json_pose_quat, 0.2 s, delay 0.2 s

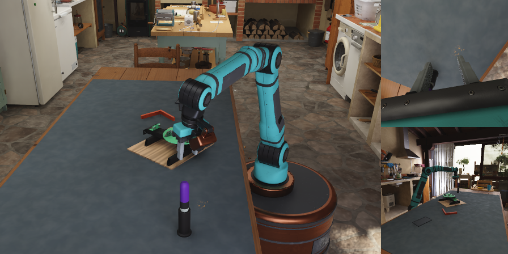R 459 658 217, 11 -13 -99, -77 -63 0, 50. Base. Camera 379 1782 846, 6 -90 -43, -100 -7 1
{"arm": {"position": [0.459, 0.658, 0.217], "rotation": [0.038, 0.900, -0.427, 0.076], "gripper": 0.050}, "base": [0.000, 0.000, 0.000]}

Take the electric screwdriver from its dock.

{"arm": {"position": [0.453, 0.766, 0.232], "rotation": [0.007, 0.905, -0.426, 0.016]}}
